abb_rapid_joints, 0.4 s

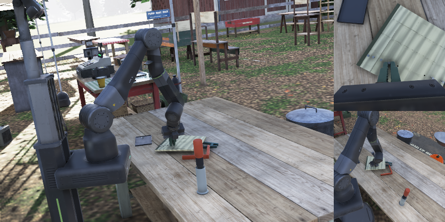R joints -34 53 99 59 32 -123, 372 294 42, -13 46 -88, 97 26 0, 6. Torso joints 491. Base. Camera 412 -1543 740, -3 96 -27, 99 -1 -11
MoveAbsJ [-34.2,53.5,99.1,59.1,31.8,-123.3], vmax, fine, tool0;
g_MoveTo 6.2;
Set_torso [491.3];
Set_base [0.0,0.0,0.0];

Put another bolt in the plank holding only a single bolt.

MoveAbsJ [-34.2,53.7,99.0,59.3,31.7,-123.6], vmax, fine, tool0;
g_MoveTo 5.6;
Set_base [0.0,-0.1,0.0];
